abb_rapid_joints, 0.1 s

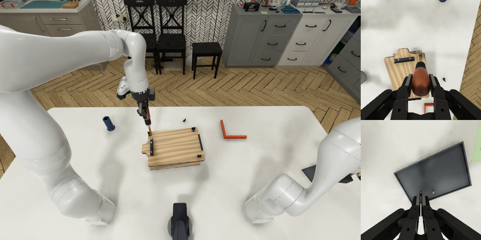R joints -51 36 26 120 -31 31 93, 191 -684 805, 0 0 -100, -13 -99 0, 2. L joints 38 14 14 97 -3 69 -112, 416 152 1034, 1 0 -100, 100 -1 1, 34. Camera -84 -1 1581, 63 -1 -77, -1 -100 0
T_ROB_R: MoveAbsJ [-51.1,35.8,26.5,119.8,-30.9,31.0,92.6], vmax, fine, tool0;
T_ROB_R: g_MoveTo 1.7;
T_ROB_L: MoveAbsJ [38.0,13.7,14.4,97.5,-3.4,68.6,-111.9], vmax, fine, tool0;
T_ROB_L: g_MoveTo 34.3;

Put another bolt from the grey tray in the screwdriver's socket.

T_ROB_R: g_MoveTo 0.0;
T_ROB_L: MoveAbsJ [38.0,13.7,14.4,97.6,-3.4,68.5,-111.9], vmax, fine, tool0;
T_ROB_L: g_MoveTo 0.3;
